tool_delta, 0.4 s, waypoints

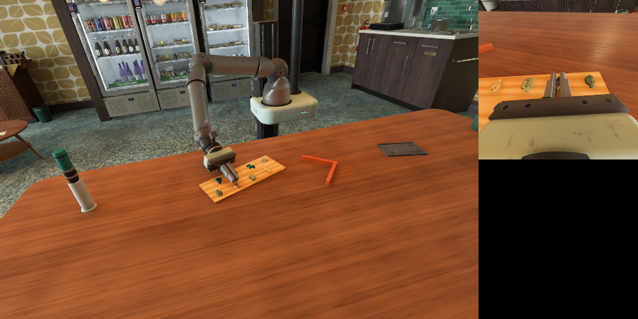R -57 487 668, 52 35 -78, -83 -3 -56, 6. Base. Camera 522, -4 53 85, 100 8 0

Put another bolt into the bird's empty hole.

R495500502500500500497 B500500500
